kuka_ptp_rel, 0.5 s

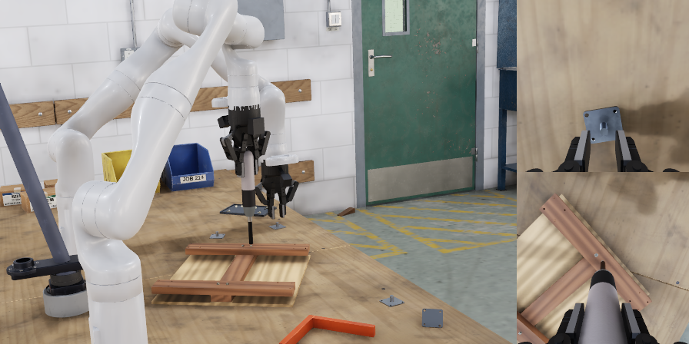R joints 36 43 -26 60 17 80 50, 445 109 236, -1 1 -100, 95 32 0, 32. L joints -14 49 -21 85 21 50 76, 601 343 52, 0 0 -100, -100 0 0, 22. Camera -75 -1509 584, 31 93 -21, 94 -33 -5

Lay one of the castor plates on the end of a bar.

R: PTP_REL {A1 -1.31, A2 -3.56, A3 -0.50, A4 -3.37, A5 -1.15, A6 6.68, A7 1.73}
R: GRIP(22.4)
